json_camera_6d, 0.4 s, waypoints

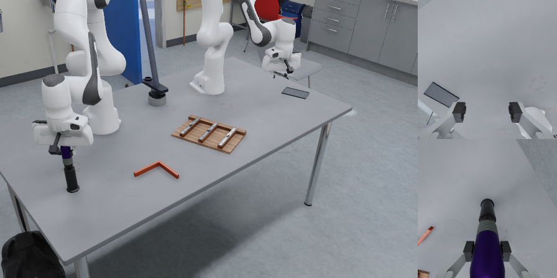R -519 47 1394, -5 86 51, -100 -5 -1, 35. L 366 -329 1982, -4 84 53, -95 12 -27, 60. Camera 986, 4 -84 -54
{"right": {"position": [-0.519, 0.047, 1.394], "rotation": [-0.017, 0.505, -0.863, -0.999, -0.047, -0.008], "gripper": 0.035}, "left": {"position": [0.366, -0.329, 1.982], "rotation": [0.297, 0.522, -0.800, -0.954, 0.123, -0.274], "gripper": 0.060}}

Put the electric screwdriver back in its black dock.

{"right": {"position": [-0.519, 0.052, 1.397], "rotation": [-0.017, 0.505, -0.863, -0.999, -0.045, -0.006], "gripper": 0.000}, "left": {"position": [0.366, -0.329, 1.982], "rotation": [0.297, 0.522, -0.800, -0.954, 0.123, -0.274], "gripper": 0.059}}
